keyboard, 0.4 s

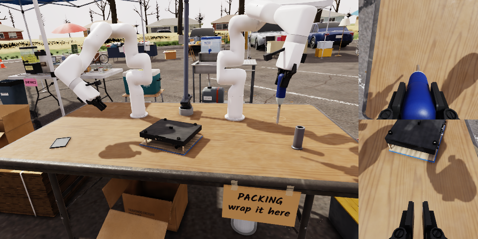R -436 336 1121, 70 71 -12, -18 1 -98, 12. L 425 199 916, -21 98 0, -3 -1 100, 36. Camera 524, -2 36 93, 100 5 0

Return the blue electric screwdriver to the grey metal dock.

L> d73 f4 q4 x36
